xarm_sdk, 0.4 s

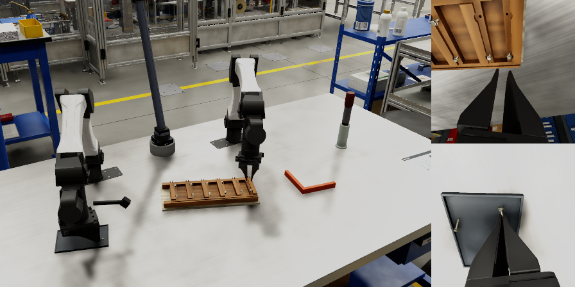R 403 -396 17, -1 0 -100, 100 -10 -1, 2. L 429 114 79, 22 -15 -96, 63 78 2, 13. Camera 1417 -640 873, -75 47 -48, 52 85 2
right.set_servo_cartesian([402.7, -395.9, 17.1, -179.7, -0.1, 84.4])
right.set_gripper_position(19)
left.set_servo_cartesian([428.9, 113.7, 79.2, 178.8, 15.5, 140.5])
left.set_gripper_position(148)

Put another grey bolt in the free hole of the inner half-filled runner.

right.set_servo_cartesian([406.2, -374.7, 41.5, -181.1, -2.2, 86.2])
right.set_gripper_position(0)
left.set_servo_cartesian([394.4, 74.8, 98.8, 175.8, 19.7, 137.1])
